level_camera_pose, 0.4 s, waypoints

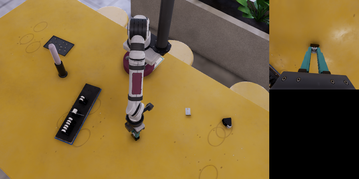R 5 1070 423, 1 100 1, 60 0 -80, 18. Camera 1875, 0 85 52, 100 0 0
R501768356501600501560500420018

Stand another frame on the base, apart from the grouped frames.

R500764355501600501561500421000
